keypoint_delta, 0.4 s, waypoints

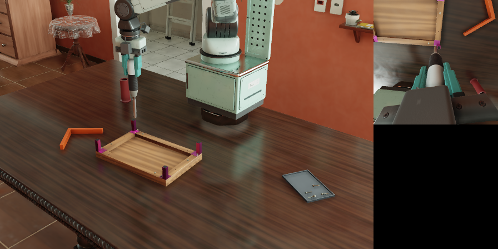R -193 552 1485, -1 100 0, -94 -1 35, 32. Camera 815, 0 46 89, 100 0 0

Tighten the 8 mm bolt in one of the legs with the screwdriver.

R500504500471499512531500489
